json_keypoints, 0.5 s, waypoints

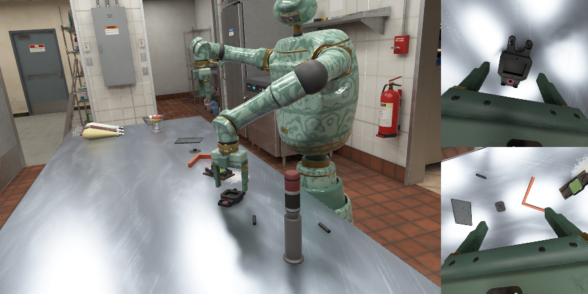R 439 -224 289, -1 0 -100, 0 100 0, 110. L 500 288 49, 0 0 -100, -67 74 0, 91. Base. Camera 785 1241 480, -25 -93 -28, -96 28 -8
{"right": {"points": [439.7, -224.5, 409.4, 438.7, -289.4, 289.4, 439.1, -159.4, 289.4]}, "left": {"points": [499.9, 288.1, 169.4, 462.5, 328.9, 49.3, 537.1, 246.7, 49.4]}, "base": [0.0, 0.0, 0.000]}

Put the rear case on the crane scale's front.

{"right": {"points": [439.7, -224.6, 409.4, 438.7, -289.5, 289.3, 439.0, -159.5, 289.4]}, "left": {"points": [500.7, 288.5, 135.3, 467.6, 325.8, 15.6, 533.0, 252.6, 15.0]}, "base": [0.1, -0.3, 0.000]}
